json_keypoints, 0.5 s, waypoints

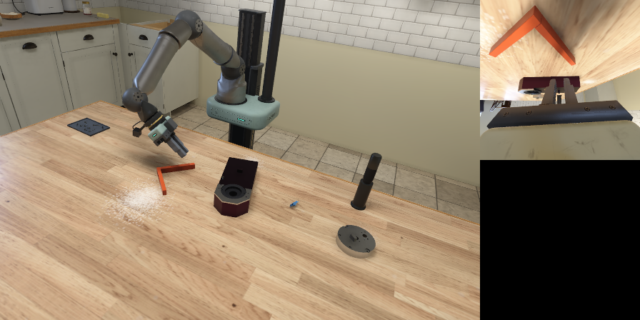R 623 136 82, -20 66 -73, -94 -34 -5, 15. Base. Camera 1335 671 617, -77 -35 -53, -46 89 8
{"arm": {"points": [647.2, 56.8, 168.7, 639.8, 141.7, 82.4, 606.9, 129.9, 80.8]}, "base": [0.0, 0.0, 0.000]}

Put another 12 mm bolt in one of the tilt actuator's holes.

{"arm": {"points": [627.2, -21.1, 185.0, 626.3, 27.8, 74.0, 595.3, 11.7, 72.7]}}
